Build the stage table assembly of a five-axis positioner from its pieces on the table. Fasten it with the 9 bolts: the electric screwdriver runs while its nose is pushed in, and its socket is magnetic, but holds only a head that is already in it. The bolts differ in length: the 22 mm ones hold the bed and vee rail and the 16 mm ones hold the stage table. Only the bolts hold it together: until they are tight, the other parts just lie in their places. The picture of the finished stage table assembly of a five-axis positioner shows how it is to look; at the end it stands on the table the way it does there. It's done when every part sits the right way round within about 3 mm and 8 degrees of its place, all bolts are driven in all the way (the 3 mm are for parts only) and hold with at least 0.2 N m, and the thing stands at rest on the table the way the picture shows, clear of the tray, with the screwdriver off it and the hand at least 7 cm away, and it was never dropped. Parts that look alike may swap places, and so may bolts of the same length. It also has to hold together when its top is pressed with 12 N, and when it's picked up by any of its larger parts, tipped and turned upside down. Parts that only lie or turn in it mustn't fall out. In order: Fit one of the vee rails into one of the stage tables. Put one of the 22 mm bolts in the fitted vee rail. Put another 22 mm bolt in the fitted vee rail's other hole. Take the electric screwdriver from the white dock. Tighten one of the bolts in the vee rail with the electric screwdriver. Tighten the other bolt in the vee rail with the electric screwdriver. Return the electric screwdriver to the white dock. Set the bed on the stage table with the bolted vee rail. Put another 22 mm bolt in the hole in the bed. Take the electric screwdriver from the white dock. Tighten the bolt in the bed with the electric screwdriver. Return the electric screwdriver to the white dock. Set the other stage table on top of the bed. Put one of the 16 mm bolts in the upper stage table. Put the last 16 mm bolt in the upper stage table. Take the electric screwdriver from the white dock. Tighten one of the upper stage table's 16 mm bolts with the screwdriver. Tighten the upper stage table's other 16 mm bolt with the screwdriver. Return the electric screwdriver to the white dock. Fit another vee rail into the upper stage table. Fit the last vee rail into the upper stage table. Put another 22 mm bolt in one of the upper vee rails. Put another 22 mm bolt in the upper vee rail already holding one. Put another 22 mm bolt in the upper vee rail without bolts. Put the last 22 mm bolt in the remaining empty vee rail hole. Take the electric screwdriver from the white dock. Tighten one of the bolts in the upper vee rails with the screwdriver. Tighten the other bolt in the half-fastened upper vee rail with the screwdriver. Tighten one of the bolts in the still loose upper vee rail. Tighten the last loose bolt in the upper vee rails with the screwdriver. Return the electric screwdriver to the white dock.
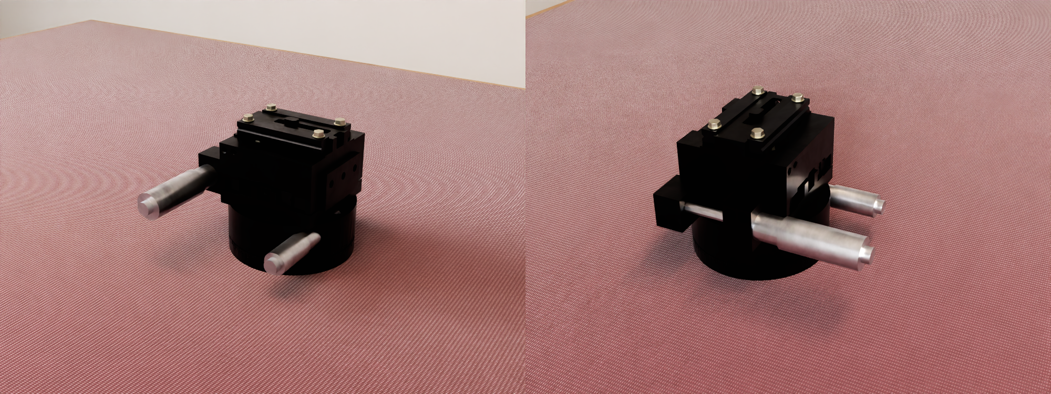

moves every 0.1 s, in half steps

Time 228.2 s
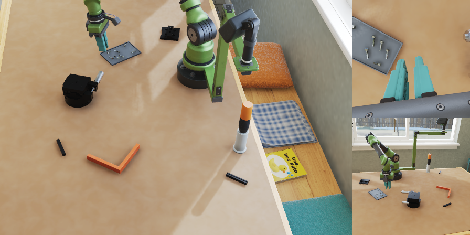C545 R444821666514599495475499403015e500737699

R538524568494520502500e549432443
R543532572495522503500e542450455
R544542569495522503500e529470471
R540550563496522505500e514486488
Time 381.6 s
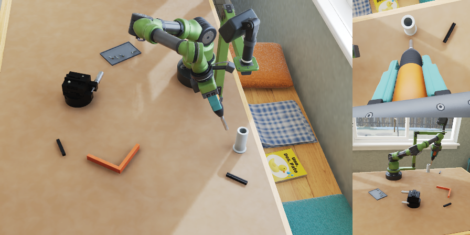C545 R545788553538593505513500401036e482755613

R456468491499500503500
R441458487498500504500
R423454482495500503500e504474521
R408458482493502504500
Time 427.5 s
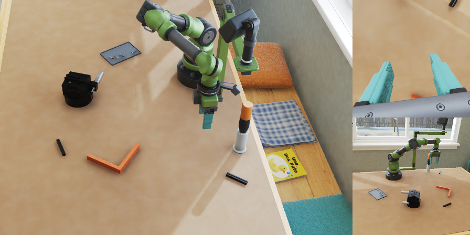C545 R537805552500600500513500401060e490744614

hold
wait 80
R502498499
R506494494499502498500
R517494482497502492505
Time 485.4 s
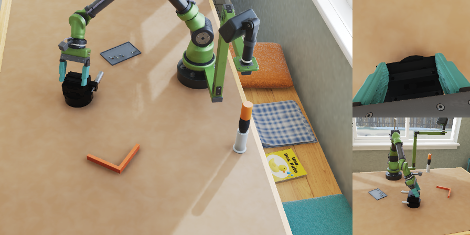C545 R420818608489587451403501524074e491728651

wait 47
R500504500500500500514
R500504500500500500510
hold
hold
R502502499
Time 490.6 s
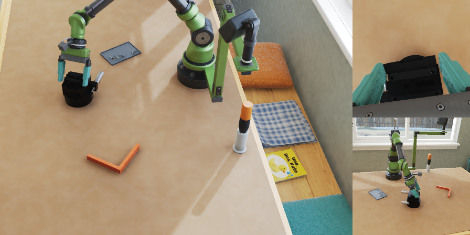C545 R420819609489587452403501524084e491728651

R500492500
R500484500
R501476504502500499500
R504472509503502498503
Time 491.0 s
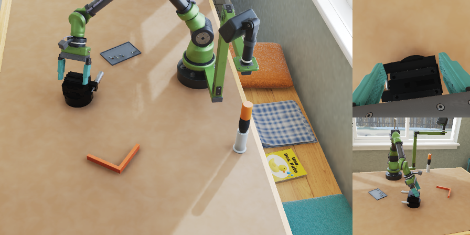C545 R420816609489587452403501524084e492727651

R511470531506506498500
R520474554509508496487
R524482575513512494500
R530490588514514493471
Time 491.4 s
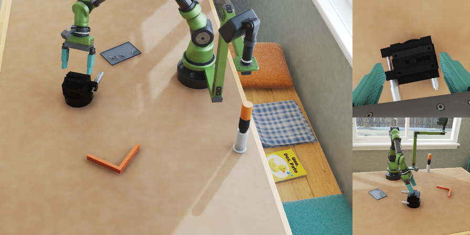C545 R423811617489590457404501529087e499722652

R537496595515514490500
R540502596515516490470
R543506596514516488500
R546508594514516488485
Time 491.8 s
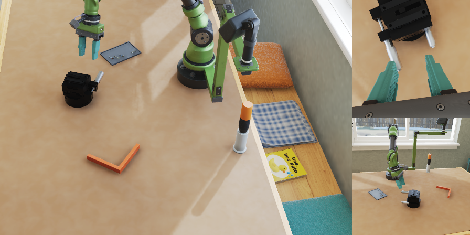C545 R432810640491595469409505541045e506719655

R550512592514516488500
R555516589512516489486
R556520588511516488500
R557522585511516488496
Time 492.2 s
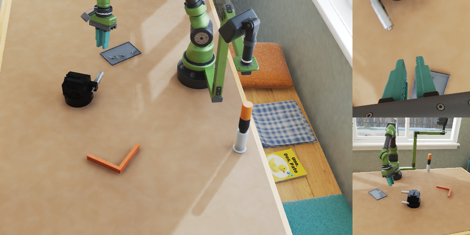C545 R444814660496598479415508553018e511717658

R557526582511516488500
R557530578510516486500
R558538572508516487500
R556546566508516487500
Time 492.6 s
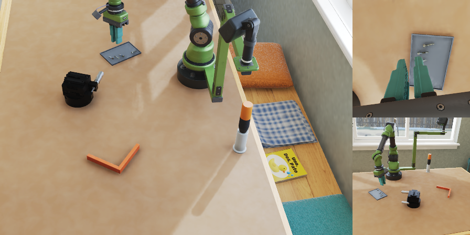C545 R456820676503599485423511563014e512716660

R549556556507514488500
R542566544504510492500
R529564529504508495500
R517556515502504496500
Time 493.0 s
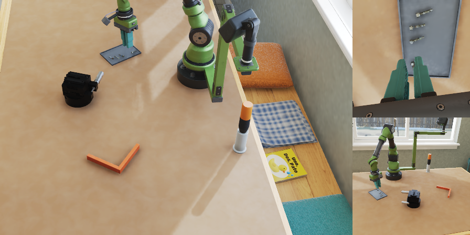C545 R465833686508599489430514570014e505719664

R509538506
R502522503
hold
R500502500
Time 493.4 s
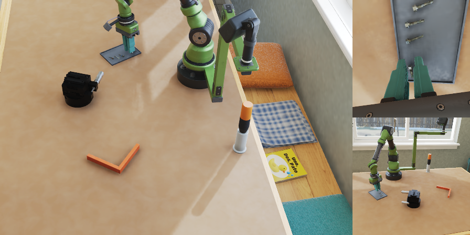C545 R467839687509599489430514570014e501722665

hold
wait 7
R502502499
R503504498
R505508497
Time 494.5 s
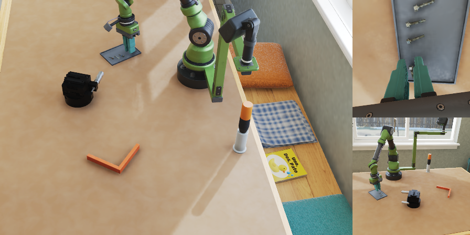C545 R467840687509599489430514570014e501722665

R505512497
R503514498
R502512499
R500508500
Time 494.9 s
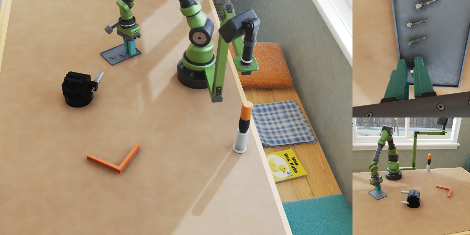C545 R468842686509599489430514570014e500723666

R500504500
hold
R500502500500502500486
hold
R500502500500500500500
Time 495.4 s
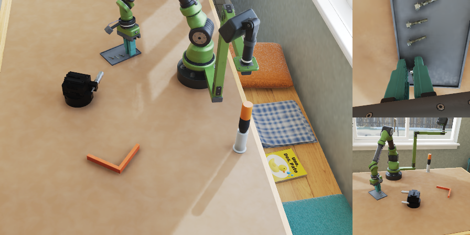C545 R468843686509599489431514571014e499723666

hold
hold
hold
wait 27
R502496499
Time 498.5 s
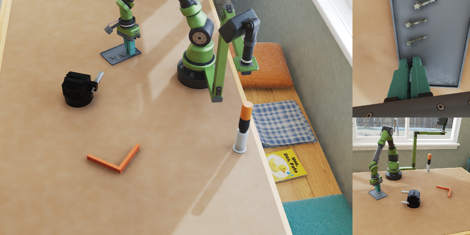C545 R468842687509599489431514571008e499723666

R502486499
R495460496497498502500
R488436489493496504500
R477420472485494510500
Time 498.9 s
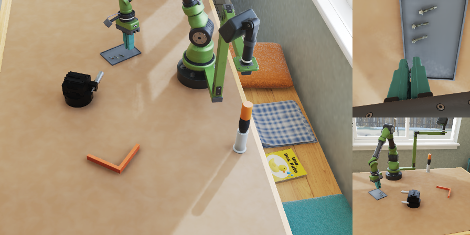C545 R466832685506599486429514569008e505719664

R465416458476492514500
R453420445469488518500
R447430435462484523500
R444438424459484525500
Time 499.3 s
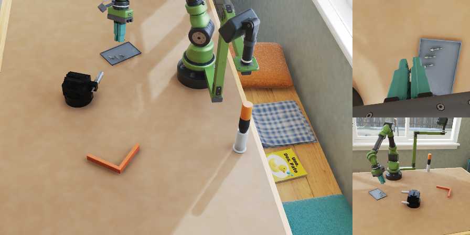C545 R456816672494592462420518557008e513716663

R445446419457484526500
R447454413457484526500
R448462407457484526500
R449468406457484526500
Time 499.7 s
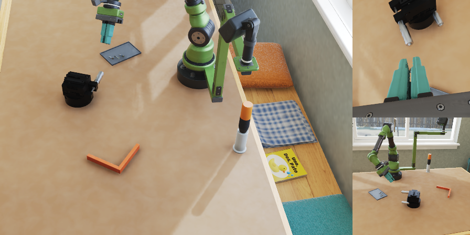C545 R444806653484574435411517541008e511717665

R454472406456484527500
R457480404456484527500e458522521
R458486401457484526500
R461492399457484526500
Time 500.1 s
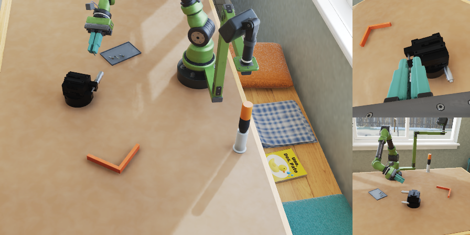C545 R436802635481550415404511527008e502722668

R465498398459484525500
R473506405461486524500
R480512417466488521500
R486520440477492516500
